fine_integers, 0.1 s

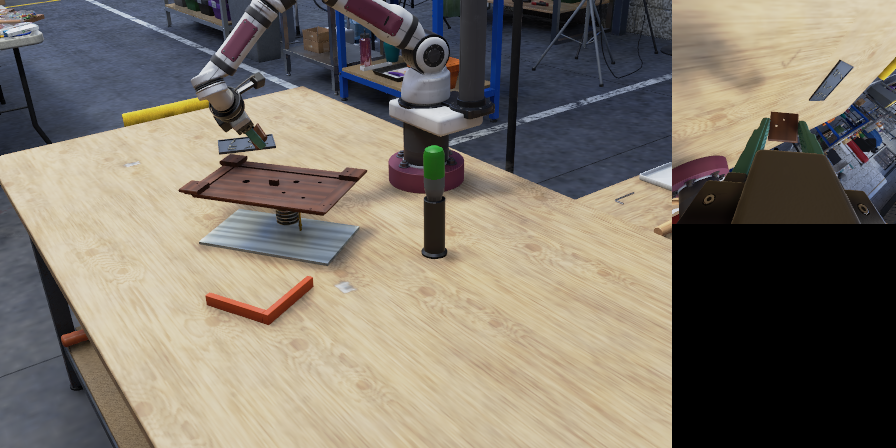R 310 -223 117, -56 -46 -69, 4 -85 53, 41. Camera 957 1205 667, -45 -77 -45, -84 53 -6
31033,-22348,11726,24753,-1604,-7689,4076

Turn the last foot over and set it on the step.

33525,-18767,13810,24293,-4950,-5979,3080
